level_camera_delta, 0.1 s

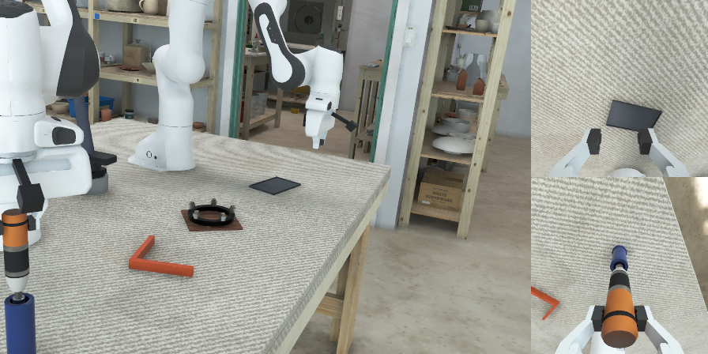R -312 306 698, 1 100 0, -81 1 -59, 32. L 197 375 1647, 0 100 0, -36 0 -93, 40. Camera 528, 3 29 96, 100 -9 0

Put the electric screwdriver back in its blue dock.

R501516501500500500470
